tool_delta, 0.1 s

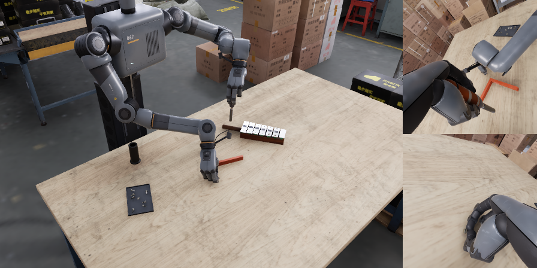R 55 993 1030, 24 97 -1, -23 5 -97, 0, tips 18 40 107, 25 54 108, 6 44 66, -13 42 59. L 129 747 1273, 0 100 0, 20 0 98, 21, tips 16 -27 123, 25 -65 124, 6 -65 125, -14 -43 56. Base. Camera 991, 0 59 81, 100 1 0

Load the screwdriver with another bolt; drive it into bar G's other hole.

R502500494500500500500t500502499i500497499m500500500r500500500 L500500499500500500485t504469488i500514495m499516493r500500500 B500500500
